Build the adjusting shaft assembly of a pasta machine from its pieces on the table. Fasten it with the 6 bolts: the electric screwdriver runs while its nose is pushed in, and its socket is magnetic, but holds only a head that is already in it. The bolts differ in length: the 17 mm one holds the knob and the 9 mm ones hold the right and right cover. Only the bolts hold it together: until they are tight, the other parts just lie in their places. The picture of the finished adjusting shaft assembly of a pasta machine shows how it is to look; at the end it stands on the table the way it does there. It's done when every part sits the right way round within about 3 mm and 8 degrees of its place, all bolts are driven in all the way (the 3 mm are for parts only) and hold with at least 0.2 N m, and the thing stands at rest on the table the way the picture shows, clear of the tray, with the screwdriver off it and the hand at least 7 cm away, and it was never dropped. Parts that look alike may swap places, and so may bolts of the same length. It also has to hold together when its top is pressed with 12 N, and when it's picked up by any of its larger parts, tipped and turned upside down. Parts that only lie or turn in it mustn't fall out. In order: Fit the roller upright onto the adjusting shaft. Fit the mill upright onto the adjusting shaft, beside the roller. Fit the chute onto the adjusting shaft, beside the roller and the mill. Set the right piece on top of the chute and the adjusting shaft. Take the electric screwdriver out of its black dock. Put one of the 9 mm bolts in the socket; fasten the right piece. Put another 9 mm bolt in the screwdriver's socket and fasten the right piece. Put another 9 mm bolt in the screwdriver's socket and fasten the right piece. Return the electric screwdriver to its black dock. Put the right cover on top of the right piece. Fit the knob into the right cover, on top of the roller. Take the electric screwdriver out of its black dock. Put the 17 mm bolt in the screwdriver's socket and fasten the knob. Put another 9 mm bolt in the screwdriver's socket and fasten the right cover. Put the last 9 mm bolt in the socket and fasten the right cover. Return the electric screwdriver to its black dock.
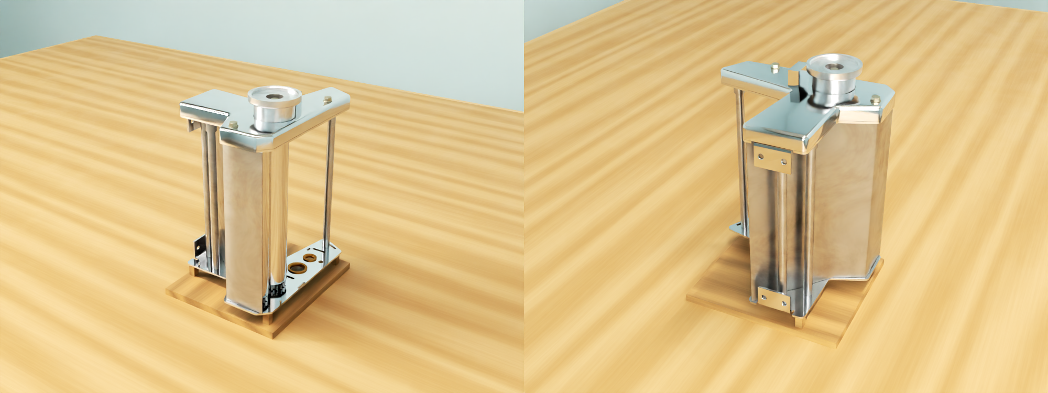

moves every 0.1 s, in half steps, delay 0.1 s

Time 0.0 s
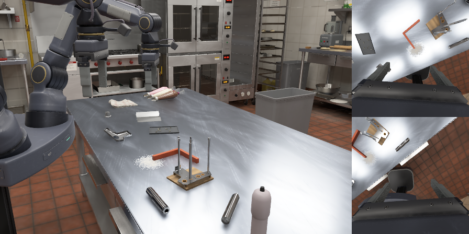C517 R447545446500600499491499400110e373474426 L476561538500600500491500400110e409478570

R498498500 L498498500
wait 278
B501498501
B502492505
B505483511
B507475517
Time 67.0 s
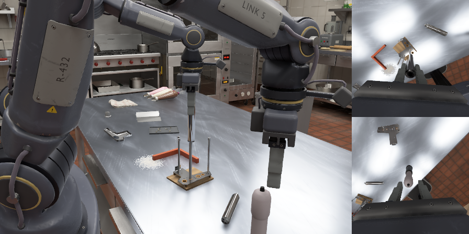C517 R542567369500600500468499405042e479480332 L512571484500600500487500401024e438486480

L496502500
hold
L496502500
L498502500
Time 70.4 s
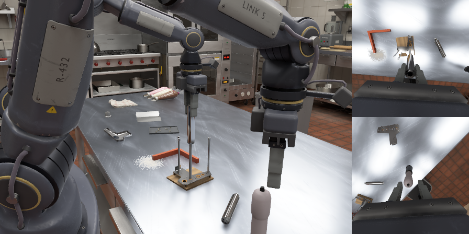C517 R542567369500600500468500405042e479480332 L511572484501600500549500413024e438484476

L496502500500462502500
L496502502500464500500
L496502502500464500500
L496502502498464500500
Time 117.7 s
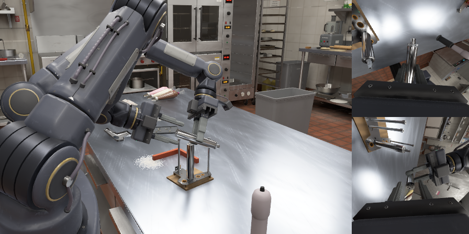C517 R504580460590539519530413539044e481497408 L514587461480577439538449423024e455508491

R522508503e518512499
R510502499
hold
R498498498
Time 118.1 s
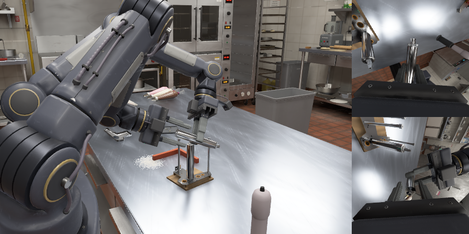C517 R508582461590540519530413539044e484499408 L514587461480577439538449423024e455508491

R498498498500500498460
R498498498500500498460
R498498498500500500460
R498500498500500500463
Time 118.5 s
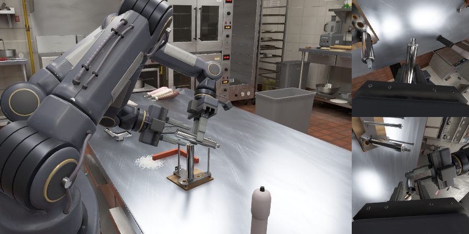C517 R508582461590539519529413539030e484499408 L514587461480577439538449423024e455508491

hold
hold
R500498498 L498496498
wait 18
L498498498500500500518
hold
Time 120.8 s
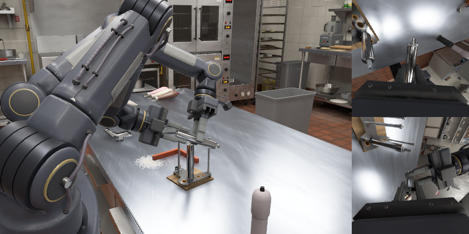C517 R508582461590539519529413539024e484499408 L514587461480577439538449423024e455508491

hold
hold
L500494502
L505474518
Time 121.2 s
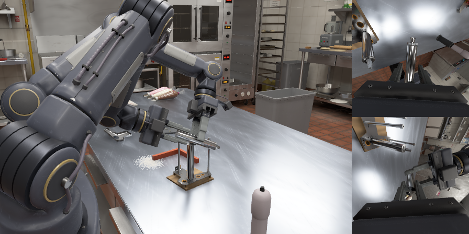C517 R508582461590540519530413539024e484499408 L514587461480577439538449423042e455508491

L508456534
L505450544504500500500
R496494500502502502500 L491454549508500497500
R496488504511506511500 L468462558516500495500
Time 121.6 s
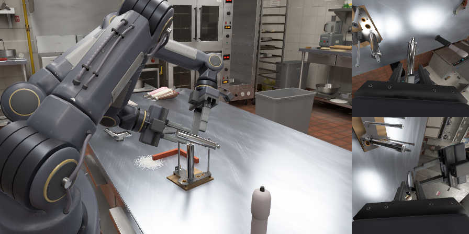C517 R508582461590540519530413539024e484499408 L516580467480577440538449423042e454507492

R497484510519510521500 L444470566522500493500
R497484510524514524500 L429476573528500492500
R497484510524516524500 L423482575531500490500
R495484508524516524500 L419484578535500490500
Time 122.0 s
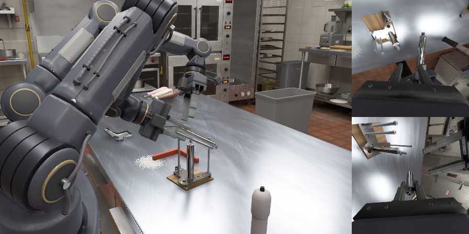C517 R507580463585549518544414528024e486497404 L506573481484586451536459416042e443497493

R497484508522518525500 L417484576537500489500
R496486506522518523500 L415486576537500489500
R497486508520520523500 L417486574535502490500
R494488506520520525500 L415486576533502490500
